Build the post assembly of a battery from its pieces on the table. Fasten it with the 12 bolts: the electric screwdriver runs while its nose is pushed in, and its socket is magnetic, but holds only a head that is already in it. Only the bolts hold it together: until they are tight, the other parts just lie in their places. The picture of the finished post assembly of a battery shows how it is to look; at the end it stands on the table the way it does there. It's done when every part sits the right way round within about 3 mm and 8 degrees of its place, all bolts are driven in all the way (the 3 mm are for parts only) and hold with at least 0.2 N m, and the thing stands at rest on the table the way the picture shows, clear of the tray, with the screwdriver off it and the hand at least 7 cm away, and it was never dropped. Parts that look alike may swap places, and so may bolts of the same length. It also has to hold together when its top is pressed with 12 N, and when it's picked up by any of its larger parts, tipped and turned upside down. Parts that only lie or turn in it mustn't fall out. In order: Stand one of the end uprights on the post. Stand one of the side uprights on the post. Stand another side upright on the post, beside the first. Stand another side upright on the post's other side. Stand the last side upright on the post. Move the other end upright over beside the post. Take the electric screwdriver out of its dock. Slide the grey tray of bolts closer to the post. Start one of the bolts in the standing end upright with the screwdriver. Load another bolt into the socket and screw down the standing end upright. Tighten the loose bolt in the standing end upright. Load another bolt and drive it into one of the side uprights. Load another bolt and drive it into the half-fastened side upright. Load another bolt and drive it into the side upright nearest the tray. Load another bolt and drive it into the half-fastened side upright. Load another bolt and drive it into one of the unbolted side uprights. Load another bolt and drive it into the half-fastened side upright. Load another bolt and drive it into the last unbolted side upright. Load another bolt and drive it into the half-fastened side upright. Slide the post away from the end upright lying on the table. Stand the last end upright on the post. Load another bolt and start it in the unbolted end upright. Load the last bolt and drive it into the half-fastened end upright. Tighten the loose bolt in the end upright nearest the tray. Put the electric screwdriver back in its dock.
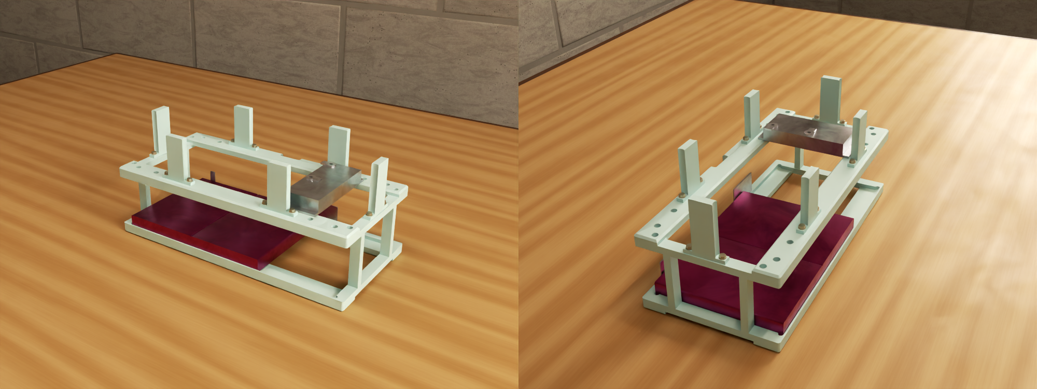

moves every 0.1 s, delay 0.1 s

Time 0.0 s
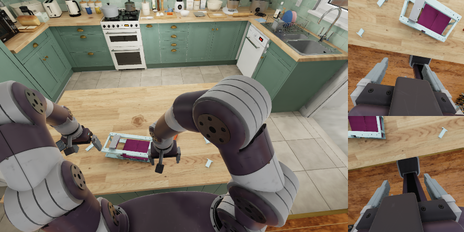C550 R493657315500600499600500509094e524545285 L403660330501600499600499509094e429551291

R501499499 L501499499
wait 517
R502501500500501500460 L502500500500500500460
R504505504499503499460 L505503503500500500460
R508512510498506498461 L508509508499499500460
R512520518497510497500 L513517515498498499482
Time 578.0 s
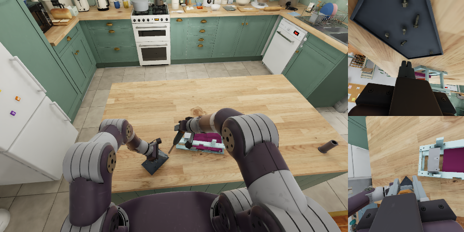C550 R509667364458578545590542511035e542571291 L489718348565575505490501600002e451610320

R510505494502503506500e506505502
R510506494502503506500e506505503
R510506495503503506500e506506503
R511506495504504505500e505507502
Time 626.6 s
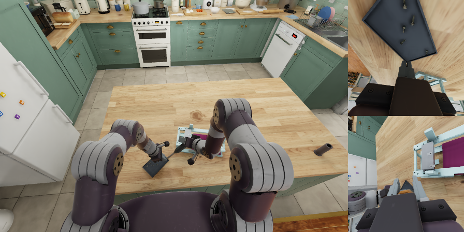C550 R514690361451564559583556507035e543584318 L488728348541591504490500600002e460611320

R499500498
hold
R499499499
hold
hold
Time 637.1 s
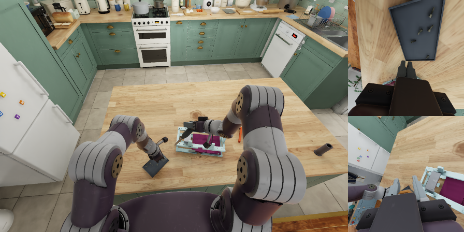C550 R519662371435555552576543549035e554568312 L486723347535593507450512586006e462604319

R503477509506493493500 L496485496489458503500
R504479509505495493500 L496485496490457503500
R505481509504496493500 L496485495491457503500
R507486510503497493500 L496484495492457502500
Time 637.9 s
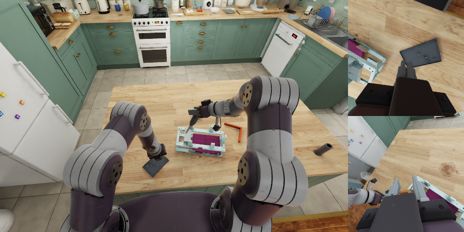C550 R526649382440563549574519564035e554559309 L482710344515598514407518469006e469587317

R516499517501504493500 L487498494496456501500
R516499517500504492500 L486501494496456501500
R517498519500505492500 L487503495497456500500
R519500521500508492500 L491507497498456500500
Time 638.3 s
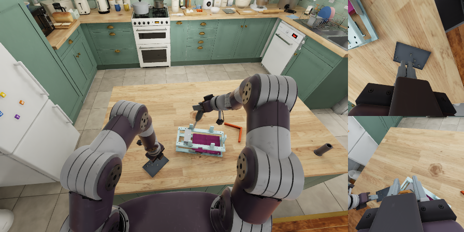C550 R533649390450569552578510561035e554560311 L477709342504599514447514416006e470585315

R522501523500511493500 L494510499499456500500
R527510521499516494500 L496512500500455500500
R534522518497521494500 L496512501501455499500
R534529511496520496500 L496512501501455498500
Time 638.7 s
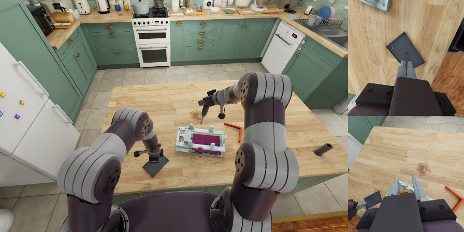C550 R543652400466574558588502548035e555562315 L475713341496599512511512401006e471591312

R528531503497513498500 L497512501502455498500
R518525498499506499500 L497511501503455498500
R510517496500503499500 L497511500503455498500
R503508496 L497511500503455497500
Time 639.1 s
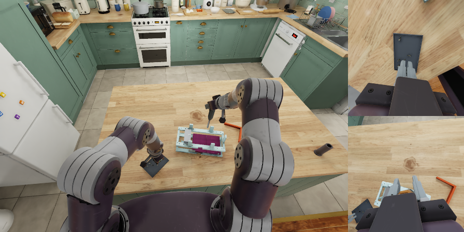C550 R555664404481577561595500530035e557570320 L473719342491599510572513432006e470598309

L497511500503455497500
L497511501503454496500
L498511501503454496500
L498511500503455496500
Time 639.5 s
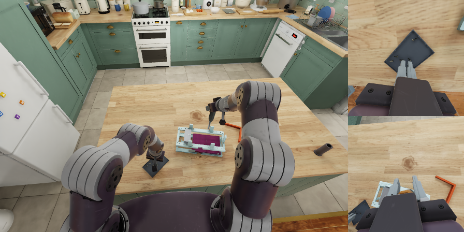C550 R556667404482577561596500529035e557572321 L472724343489599506599511494006e470605309

L498511499503455496500
L498510500503457496500
L498508501503461495500
L499506500503470496500
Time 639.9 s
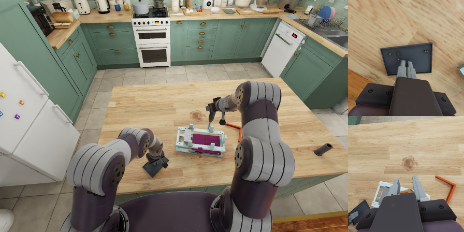C550 R556667404482577561596500529035e557572321 L472730343491599503582506557006e468611309

L499503499502481498500
L499501499501490499500
hold
L500500500
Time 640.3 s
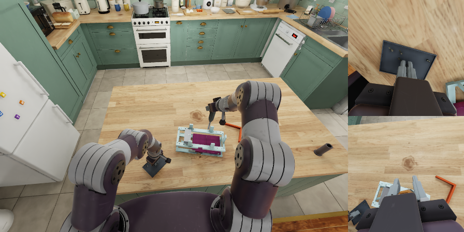C550 R556667404482577561596500529035e557572321 L472732343493600504559501581006e467613309

hold
hold
hold
L499499498
hold
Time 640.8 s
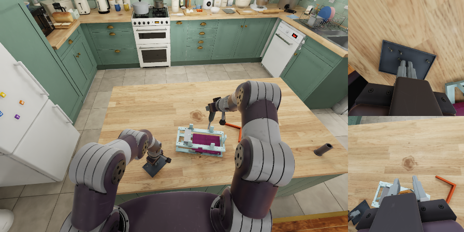C550 R556667404482577561596500529035e557572321 L472732344493600504559501581006e467613310

hold
hold
hold
hold
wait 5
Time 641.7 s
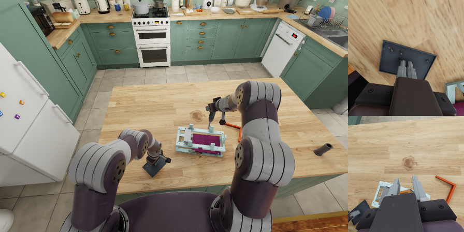C550 R556667404482577561596500529035e557572321 L472732344493600504559501581006e467613310

hold
hold
hold
hold
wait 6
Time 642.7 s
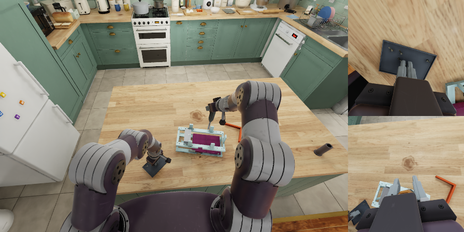C550 R556667404482577561596500529035e557572321 L472732344493600504559501581006e467613310

hold
hold
hold
hold
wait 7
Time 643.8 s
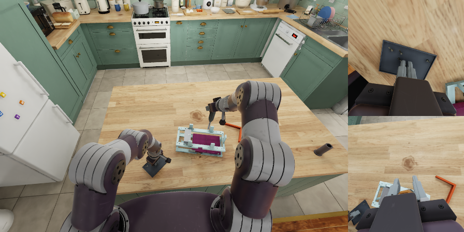C550 R556667404482577561596500529035e557572321 L472732344493600504559501581006e467613310

hold
L499500500500504500500
L499502501500509499500
L500503501500509499500
L500503501
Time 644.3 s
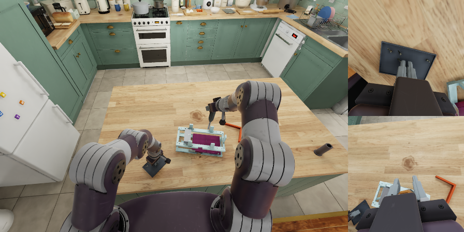C550 R556667404482577561596500529035e557572321 L472732344494600504564501577006e467613310

L500503500501502500500
L499503499
L499502499
L499501499
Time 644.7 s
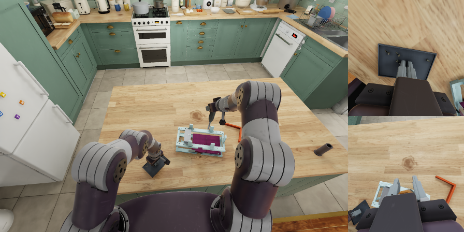C550 R556667404482577561596500529035e557572321 L472734344494600505567500574006e467615310

L500501499
hold
L499500498
L499501498
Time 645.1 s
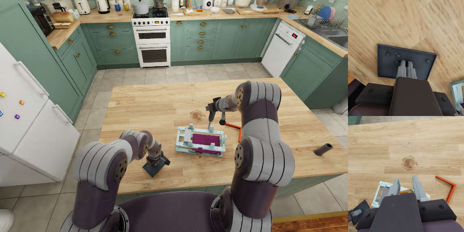C550 R556667404482577561596500529035e557572321 L472735344494600505567500574006e467616311

hold
L499499499
hold
hold
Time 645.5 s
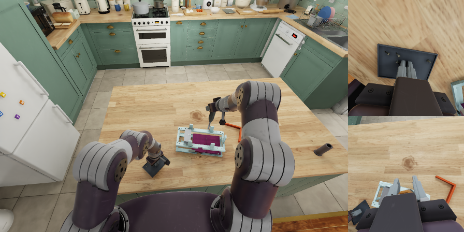C550 R556667404482577561596500529035e557572321 L472735344494600505567500574006e467616311

hold
hold
hold
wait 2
L500500499500500500494
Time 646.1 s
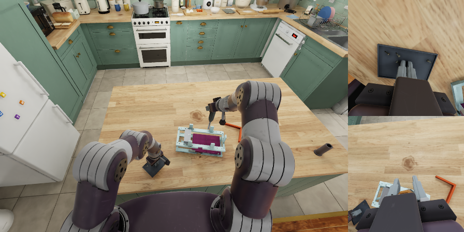C550 R556667404482577561596500529035e557572321 L472735344494600505567500574006e467616311

hold
hold
hold
hold
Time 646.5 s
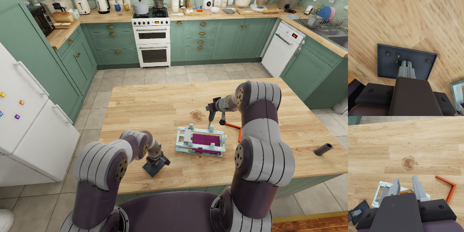C550 R556667404482577561596500529035e557572321 L472735344494600505567500574002e467616311

hold
hold
hold
hold
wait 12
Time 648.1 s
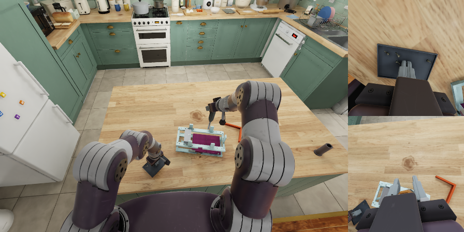C550 R556667404482577561596500529035e557572321 L472735344494600505567500574002e467616311

hold
hold
hold
hold
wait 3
